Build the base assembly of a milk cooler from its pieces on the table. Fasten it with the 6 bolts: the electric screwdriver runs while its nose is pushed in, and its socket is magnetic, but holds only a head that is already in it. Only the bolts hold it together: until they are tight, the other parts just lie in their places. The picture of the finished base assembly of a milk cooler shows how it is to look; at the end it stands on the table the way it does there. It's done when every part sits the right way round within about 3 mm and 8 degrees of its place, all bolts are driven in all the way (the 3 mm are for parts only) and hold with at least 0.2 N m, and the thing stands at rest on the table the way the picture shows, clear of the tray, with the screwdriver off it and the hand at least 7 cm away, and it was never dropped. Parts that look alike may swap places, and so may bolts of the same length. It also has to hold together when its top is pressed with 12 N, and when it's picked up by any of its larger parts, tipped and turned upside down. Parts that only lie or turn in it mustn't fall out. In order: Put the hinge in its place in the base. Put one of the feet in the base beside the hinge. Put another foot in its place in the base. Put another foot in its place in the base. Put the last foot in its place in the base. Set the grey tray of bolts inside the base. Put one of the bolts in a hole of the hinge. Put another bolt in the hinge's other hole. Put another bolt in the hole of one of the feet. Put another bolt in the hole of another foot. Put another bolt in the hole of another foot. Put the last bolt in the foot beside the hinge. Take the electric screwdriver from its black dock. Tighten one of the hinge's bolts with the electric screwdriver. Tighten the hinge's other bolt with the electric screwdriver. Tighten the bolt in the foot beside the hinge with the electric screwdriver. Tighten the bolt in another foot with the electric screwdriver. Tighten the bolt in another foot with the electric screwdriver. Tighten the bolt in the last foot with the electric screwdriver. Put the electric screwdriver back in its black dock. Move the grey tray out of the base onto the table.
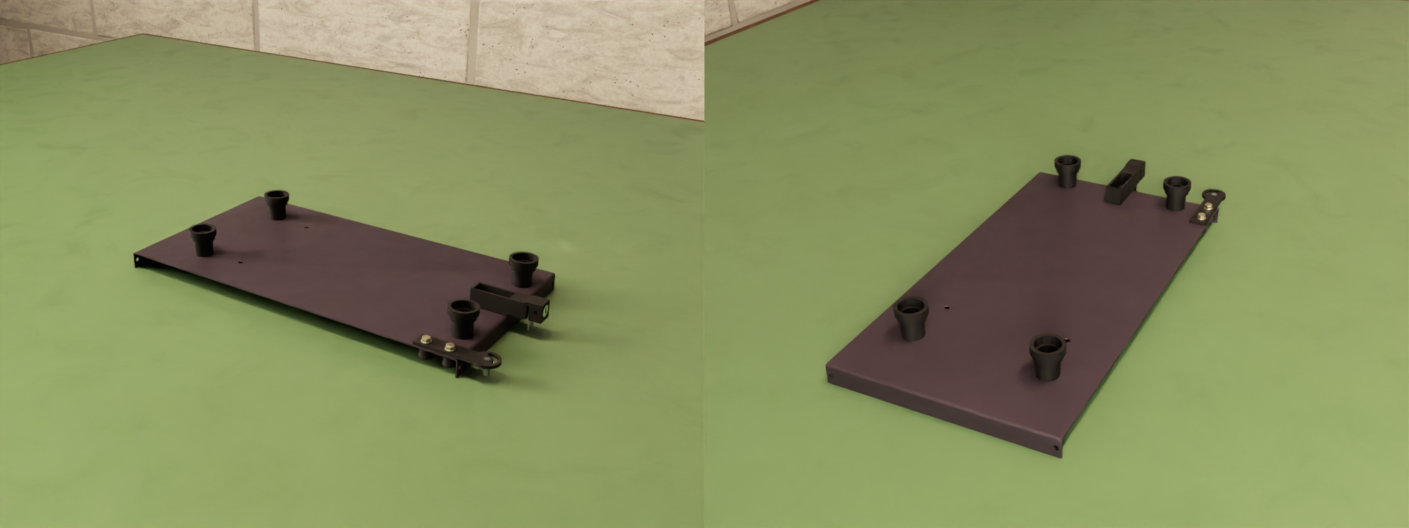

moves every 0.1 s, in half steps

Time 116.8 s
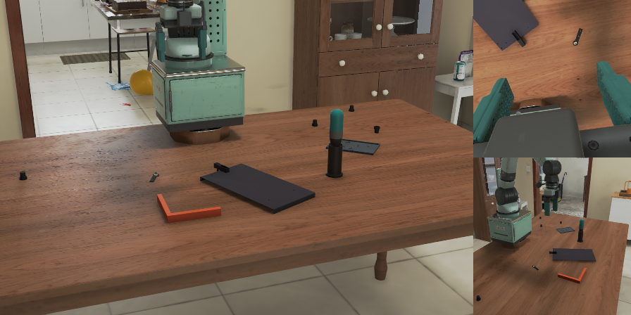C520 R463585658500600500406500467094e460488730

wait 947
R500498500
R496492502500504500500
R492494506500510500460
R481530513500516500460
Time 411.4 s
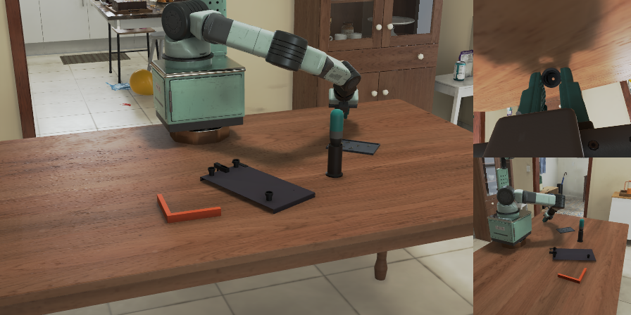C520 R588665798506576564400500508020e533590706

R486466457476486501500
R476468436470484501500
R469470415469482500500
R465478404472484500500
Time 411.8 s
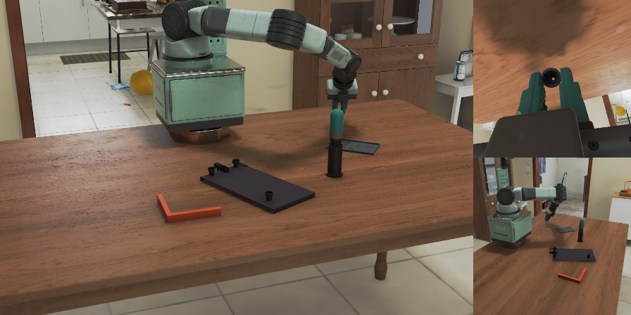C520 R582658783499588547400501496020e532575703

R465484398474486500500
R463488397476486498500
R465488398478486498500
R468490395478488498500
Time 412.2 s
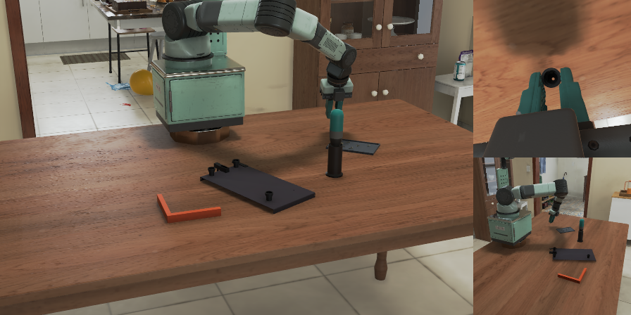C520 R575655762497595531401501486020e524563695

R468492395478488498500
R466492394478488498500
R468494395480488496500
R468494398483490496500
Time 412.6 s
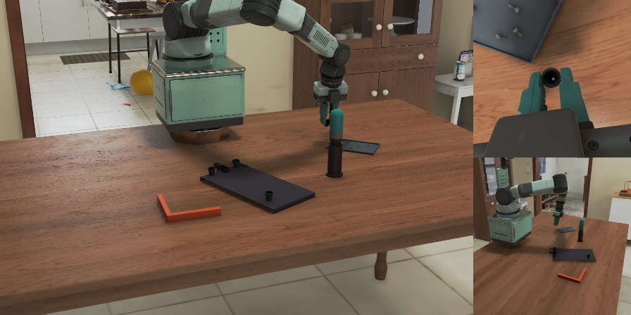C520 R567654739498599516403501477020e514554688

R466496394483490496500
R467496392483490496500
R466496394481490495500
R465498395481490495500
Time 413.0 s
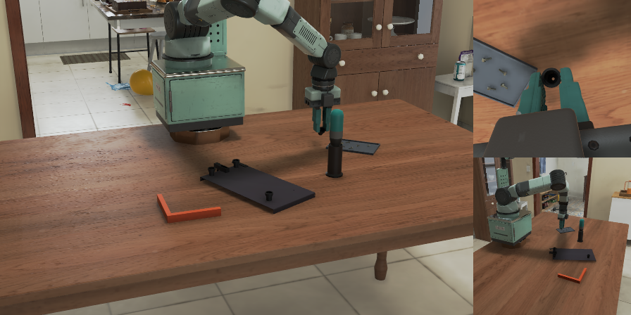C520 R560653716501600503405502470020e502547683

R467500399484488494500
R468502398482488493500e447484479
R467500399482490493500
R465498395482490493500
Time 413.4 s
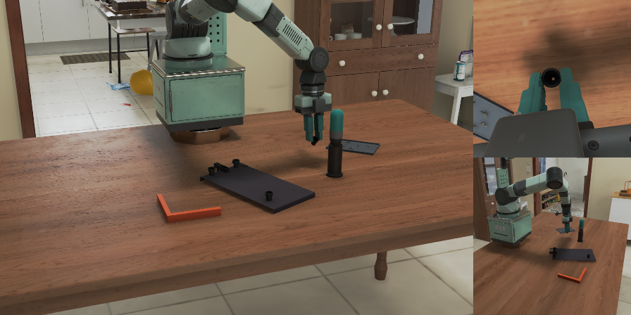C520 R552653694506599490407502462020e491543679

R468500398481490492500
R468502398481490492500e449492486
R465504395479488491500
R462508396481488489500
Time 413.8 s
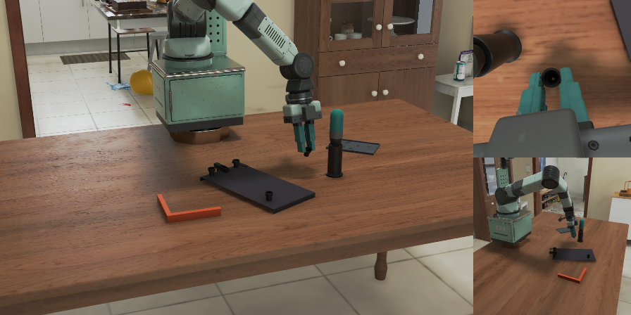C520 R545654672513596477411501454020e480541676

R467508399479486488500
R468510398477486486500e443514484
R471516398476484485500
R471524400474484484500e430548475
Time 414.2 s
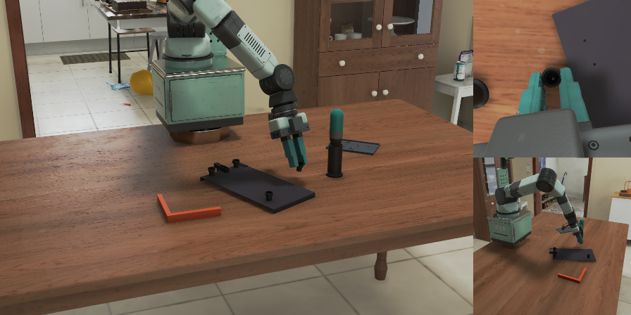C520 R538657650526590464417501444020e468544673

R474528416474482481500
R482530441478484482500
R491528470485490487500
R497524487492496494500
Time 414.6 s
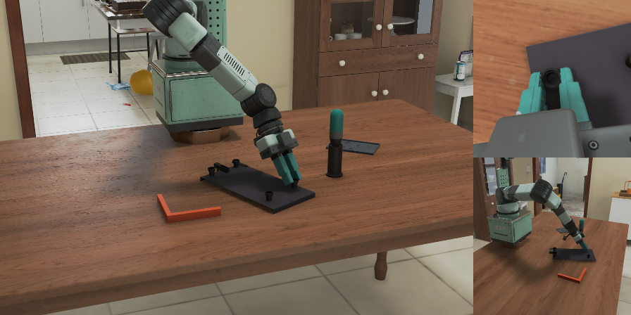C520 R534663639539581455423501436020e454556669

R500512497497498497500
hold
hold
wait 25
R500502500
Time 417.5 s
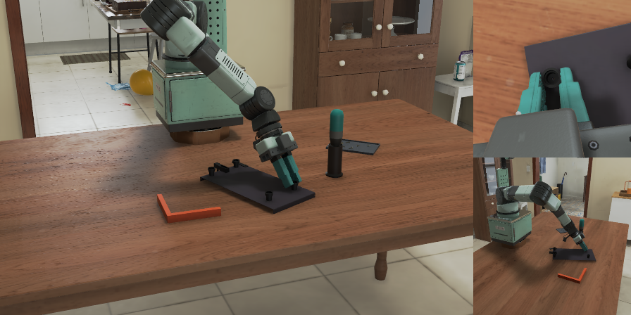C520 R534664639539580455423501436020e453559668

R498502499
R498502499
R498502499
hold
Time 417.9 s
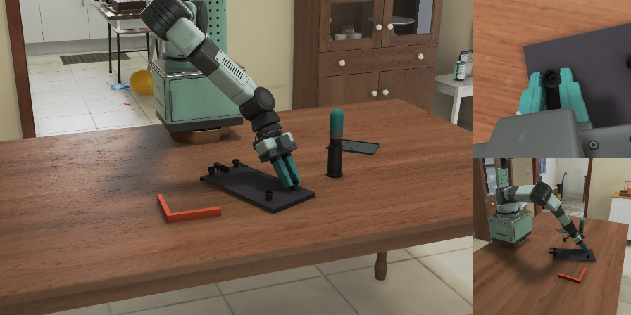C520 R534664639539580455423501436020e453559668

R500502500
hold
R500502500
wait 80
R500502500500500500514
R500502500500500500510
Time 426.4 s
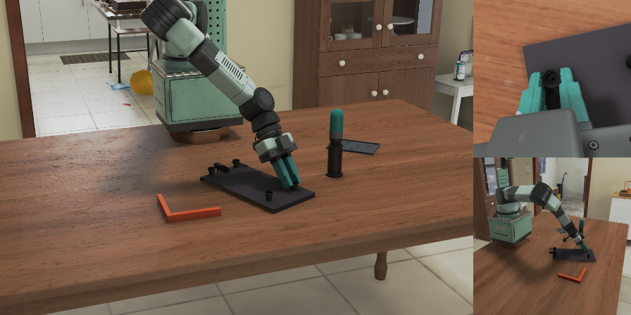C520 R534664639539580455423501436020e453560668

hold
hold
R500494500
R502476501502504501500e499480504
